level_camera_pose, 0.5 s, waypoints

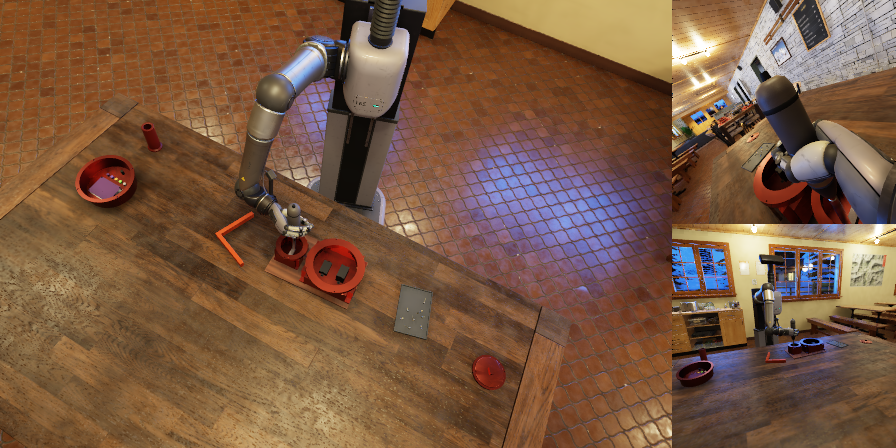R 28 1006 605, 98 19 2, 2 2 -100, 0, tips 14 44 99, 19 47 104, 3 41 101, -11 44 102. Base. Camera 1168, 9 85 52, 100 -10 0
R507752401598519502502502400000t500500500i500500500m500500500r500500500 B500500500

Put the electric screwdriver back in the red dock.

R507750402598519503502503400000t505516491i498481490r501498500
